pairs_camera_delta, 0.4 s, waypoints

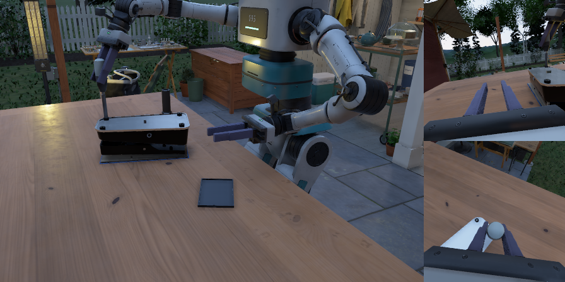R -378 -207 1186, -37 93 1, -69 -28 67, 37. L 7 -19 1040, -93 14 -34, -36 -36 86, 40. Base. Camera 1282, 0 -92 -38

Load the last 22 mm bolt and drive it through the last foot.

R: position x=+0 y=+6 z=+3 rotation rx=-0.1 ry=+1.1 rz=+0.4 grip=-37 | L: position x=+0 y=+0 z=+0 | base forward=+0 left=+0 turn_left=+0.0
